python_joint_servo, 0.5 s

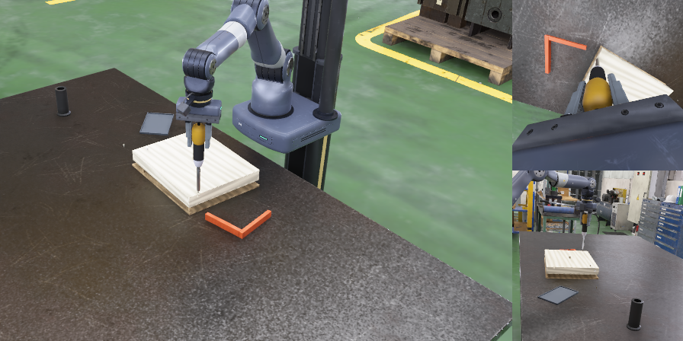R joints -26 50 41 0 89 -16, 598 260 223, 0 0 -100, 66 -75 0, 36. Torso joints 430. Base. Camera 1511 1389 1062, -60 -60 -54, -73 68 5
arm.servo_j([-0.450, 0.873, 0.713, 0.002, 1.552, -0.275])
arm.gripper.move(0.036)
torso.move(0.430)
base.move(0.000, 0.000, 0.000)

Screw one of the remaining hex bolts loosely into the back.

arm.servo_j([-0.450, 0.871, 0.732, 0.002, 1.535, -0.275])
arm.gripper.move(0.000)
